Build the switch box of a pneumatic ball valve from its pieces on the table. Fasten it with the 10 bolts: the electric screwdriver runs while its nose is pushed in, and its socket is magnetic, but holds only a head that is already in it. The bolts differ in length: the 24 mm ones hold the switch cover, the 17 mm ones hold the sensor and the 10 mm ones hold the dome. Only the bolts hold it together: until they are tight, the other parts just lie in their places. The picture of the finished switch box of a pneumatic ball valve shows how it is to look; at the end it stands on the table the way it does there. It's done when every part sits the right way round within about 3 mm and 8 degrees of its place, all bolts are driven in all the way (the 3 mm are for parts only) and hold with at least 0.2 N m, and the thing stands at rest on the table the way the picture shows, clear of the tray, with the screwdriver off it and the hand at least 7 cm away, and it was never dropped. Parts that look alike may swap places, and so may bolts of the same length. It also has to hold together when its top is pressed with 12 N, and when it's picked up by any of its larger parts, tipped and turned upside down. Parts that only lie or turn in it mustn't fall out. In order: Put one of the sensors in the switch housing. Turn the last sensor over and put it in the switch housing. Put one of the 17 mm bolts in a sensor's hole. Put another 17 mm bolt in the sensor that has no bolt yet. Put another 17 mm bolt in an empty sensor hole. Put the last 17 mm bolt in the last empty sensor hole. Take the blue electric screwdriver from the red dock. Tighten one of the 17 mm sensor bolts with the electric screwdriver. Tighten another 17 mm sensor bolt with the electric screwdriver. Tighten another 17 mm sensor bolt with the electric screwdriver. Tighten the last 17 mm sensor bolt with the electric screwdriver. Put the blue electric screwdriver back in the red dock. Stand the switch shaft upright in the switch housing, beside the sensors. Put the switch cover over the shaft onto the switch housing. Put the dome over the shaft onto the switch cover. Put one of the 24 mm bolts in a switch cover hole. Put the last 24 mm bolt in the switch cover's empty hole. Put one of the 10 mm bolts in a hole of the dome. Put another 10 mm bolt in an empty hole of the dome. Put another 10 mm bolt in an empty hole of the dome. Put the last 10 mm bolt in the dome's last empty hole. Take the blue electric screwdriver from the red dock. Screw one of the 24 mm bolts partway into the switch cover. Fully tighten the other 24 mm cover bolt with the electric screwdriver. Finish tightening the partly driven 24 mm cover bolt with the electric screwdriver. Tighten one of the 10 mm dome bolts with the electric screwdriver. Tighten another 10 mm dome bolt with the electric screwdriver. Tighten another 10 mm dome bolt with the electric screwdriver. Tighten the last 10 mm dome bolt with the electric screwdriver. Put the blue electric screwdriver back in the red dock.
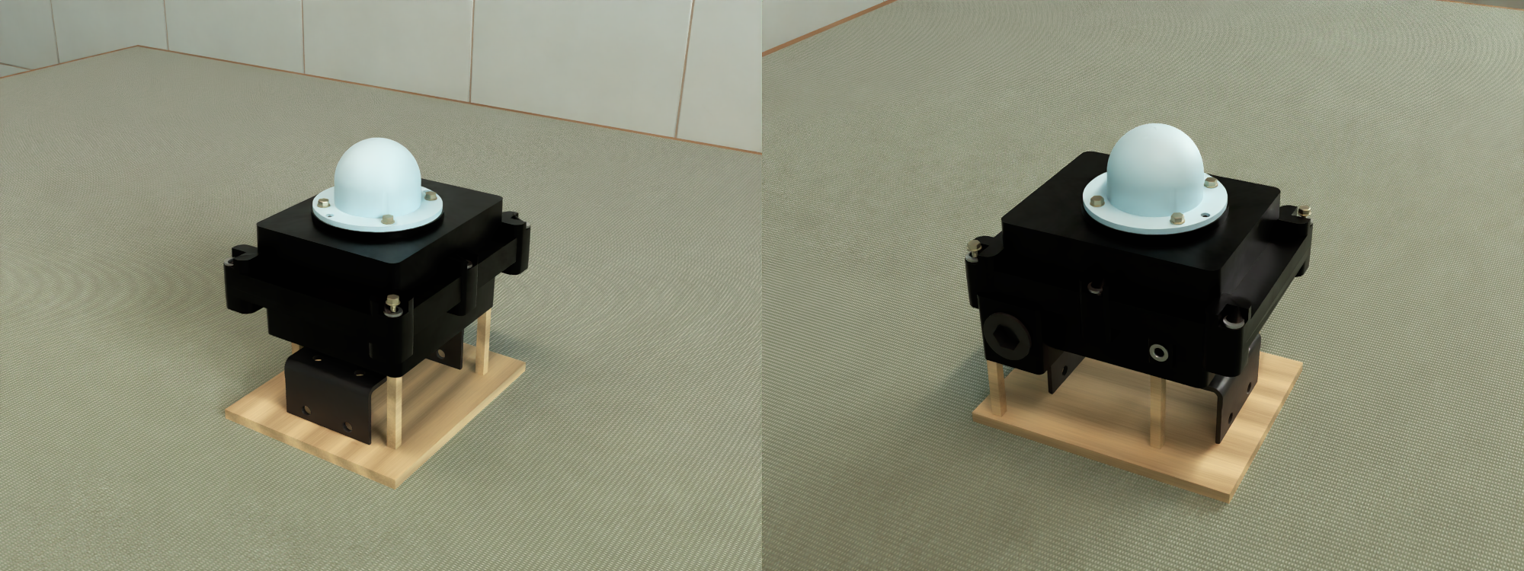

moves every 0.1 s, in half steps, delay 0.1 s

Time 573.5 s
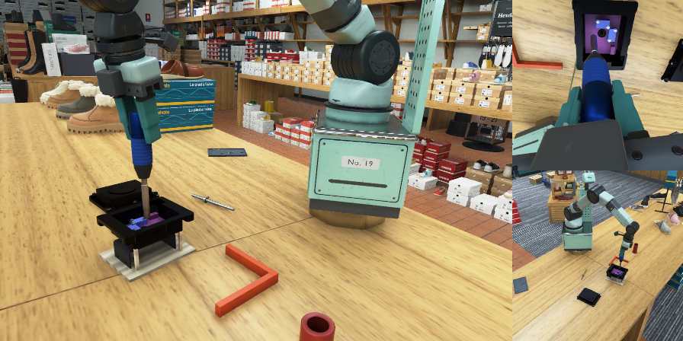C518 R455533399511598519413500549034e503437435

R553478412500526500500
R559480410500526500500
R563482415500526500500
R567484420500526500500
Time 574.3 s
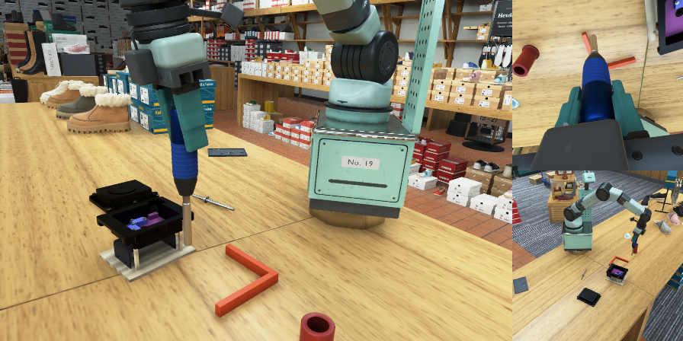C518 R483525362517598513440500580034e514439418

R582492433500526500500
R584492434499526502500
R586494438499526502500
R591494442498526499500
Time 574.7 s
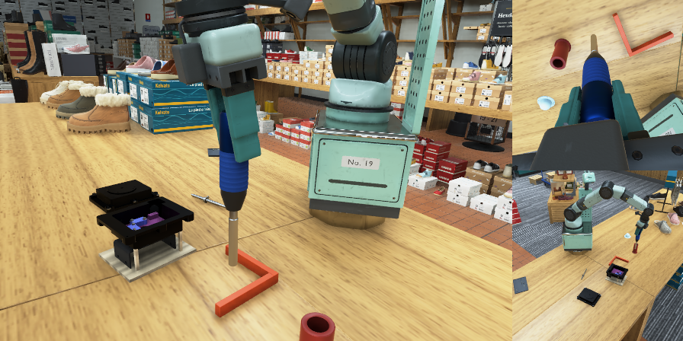C518 R498524349519598511454499589034e522439411

R584500451498522499500
R576510458500520500500
R558524470500516500500
R539536479500512500500
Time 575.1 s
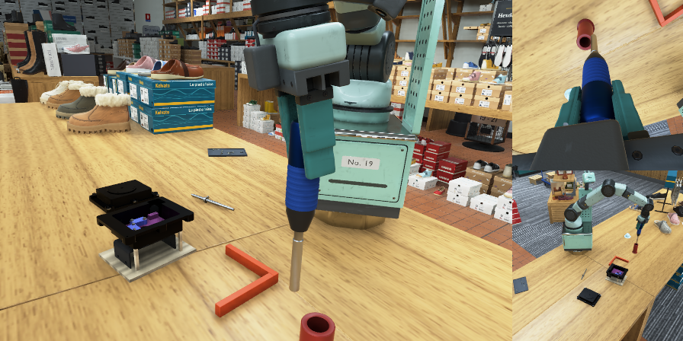C518 R518524336520598506472499596034e530439406

R523546489
R510552497
R502554501
R500550500
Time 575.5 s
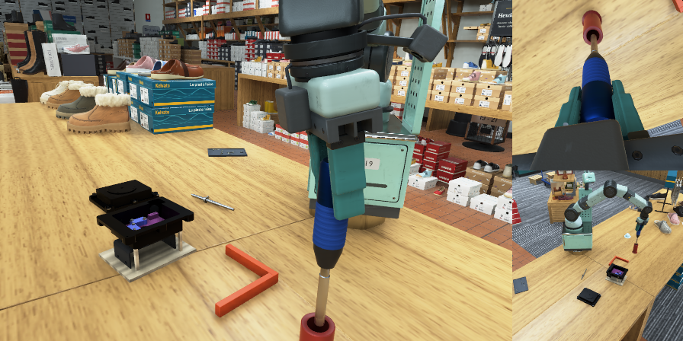C518 R524534333521598505478499597034e532442402

R498546499
R498540499
R500540500
R500536500
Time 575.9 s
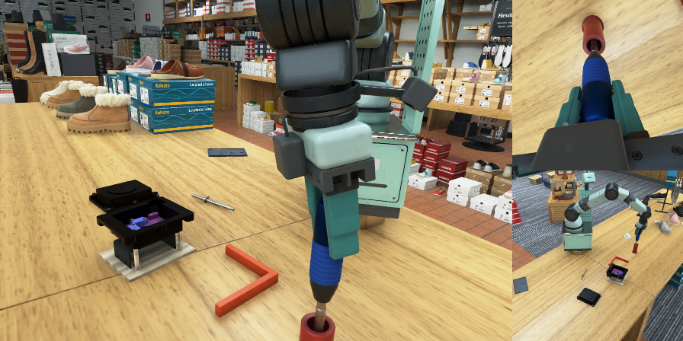C518 R524543333521598505477499597034e530447399

R500530500
R500524500
R500518500
R500514500
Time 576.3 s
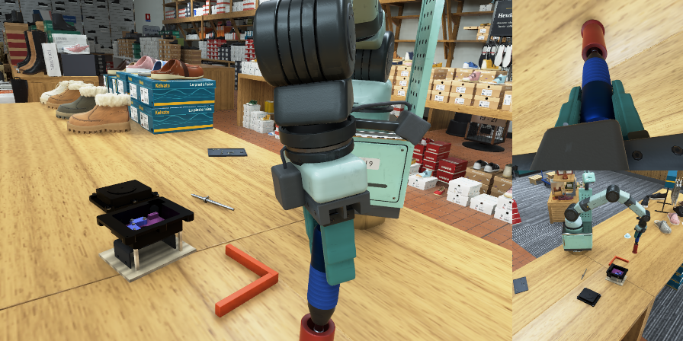C518 R524551333521598505477499597034e530450397

R498508499
R498506499
R500504500
R500504500500500500522
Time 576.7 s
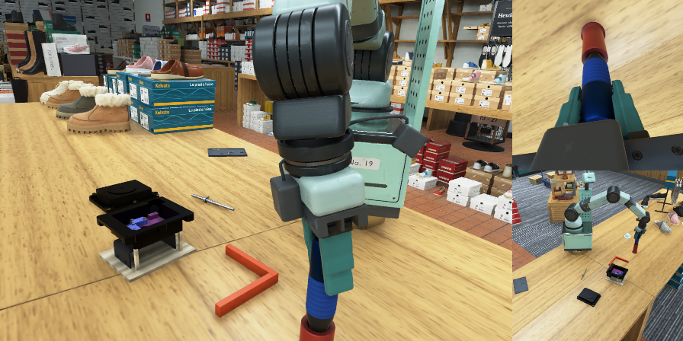C518 R524554333520598505477499597034e529451396

hold
hold
hold
hold
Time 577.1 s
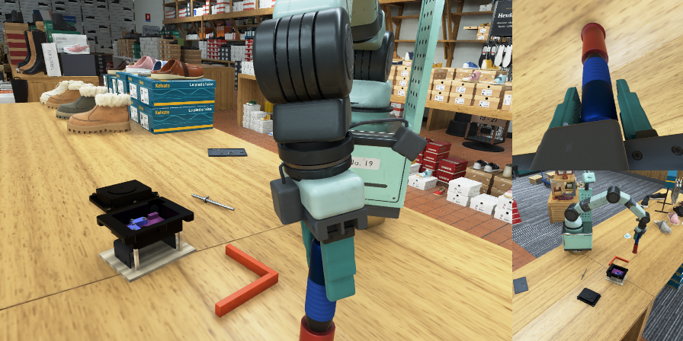C518 R524554333520598505477499597051e529452396

hold
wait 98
R500496500
R500488500
R500478500
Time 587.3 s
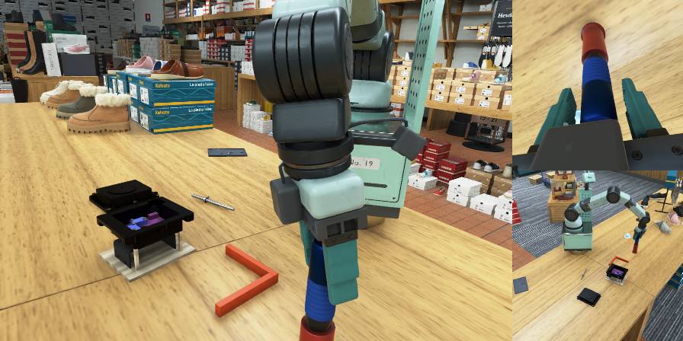C518 R524554333520598505477499597056e529452396

R500466500
R499454502
R496444502
R489442509500504500500
